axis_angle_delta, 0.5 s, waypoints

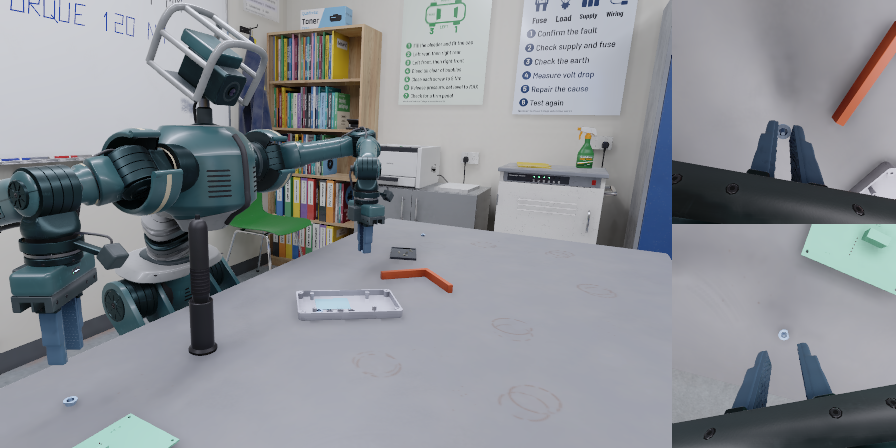R 290 -532 84, 0 0 -100, 52 -85 0, 30. L 383 204 66, 0 0 -100, 84 -54 0, 14. Base. Camera 856 -839 379, -46 86 -22, 88 48 2

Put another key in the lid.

right position: 0.0 0.0 -0.1; rotation: 0.81 0.57 0.12 0.1
left position: 4.2 -20.3 -0.1; rotation: -0.01 0.00 -1.00 15.5; gripper: 0.0
base: 0.0 0.0 0.0
